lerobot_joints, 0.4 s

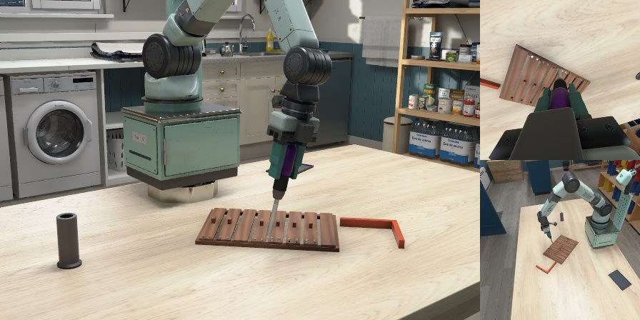R joints -10 42 -11 102 -1 44 6, 463 -43 929, -13 -14 -98, -6 -99 14, 35. Camera 1345 -840 1243, -77 59 -24, 61 79 1
{"j1.pos": -9.6, "j2.pos": 42.1, "j3.pos": -10.5, "j4.pos": 102.4, "j5.pos": -0.5, "j6.pos": 43.5, "j7.pos": 6.0, "grip.pos": 37}

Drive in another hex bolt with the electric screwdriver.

{"j1.pos": -1.4, "j2.pos": 37.5, "j3.pos": -5.2, "j4.pos": 110.3, "j5.pos": 4.2, "j6.pos": 33.5, "j7.pos": -2.0, "grip.pos": 0}
